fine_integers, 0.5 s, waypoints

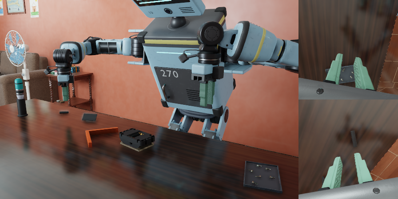R 380 -493 87, 0 -1 -100, -73 -68 1, 26. L 449 281 195, 0 0 -100, -99 16 0, 24. Base. Camera 1237 604 414, -80 -55 -25, -57 82 -1
38019,-49339,8702,28718,-12505,29,2607,44880,28099,19542,20261,-23927,0,2382,0,0,0

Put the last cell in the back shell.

37602,-51728,5434,28680,-12758,34,2607,44878,28080,19682,20267,-23937,-1,2382,0,2,0
